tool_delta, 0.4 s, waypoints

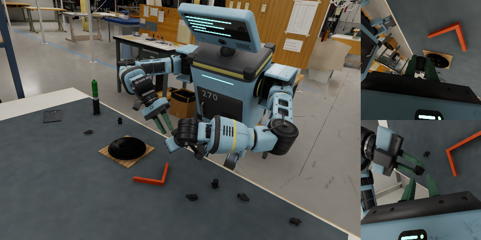R -10 471 797, 55 71 -43, -70 68 22, 29. L 34 519 755, -12 74 67, -83 29 -48, 22. Base. Camera 1466, 4 47 88, 100 -10 0

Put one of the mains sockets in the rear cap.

R500501500 L496501508501498495478 B500500500
